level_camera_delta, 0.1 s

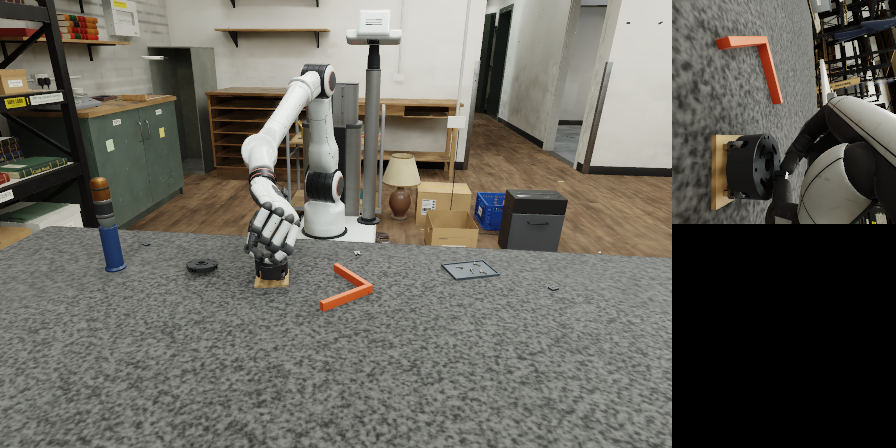R -167 432 860, -35 78 -52, 76 -9 -64, 0, tips 25 51 154, 26 80 156, 10 64 89, -14 61 79, -31 59 72. Base. Camera 487, 0 36 93, 100 -1 0

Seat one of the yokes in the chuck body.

R499501500505500497500t502514494i502487493m500499501r499500500l501500500 B500500500
